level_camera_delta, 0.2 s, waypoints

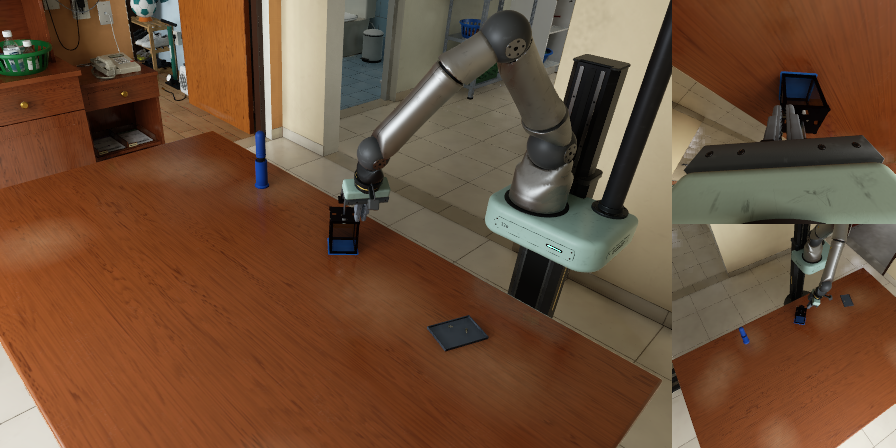R 92 720 1199, -6 94 33, -98 0 -20, 6. Base. Camera 848, 2 53 85, 100 -4 0

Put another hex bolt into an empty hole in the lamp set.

R500504500499500500494
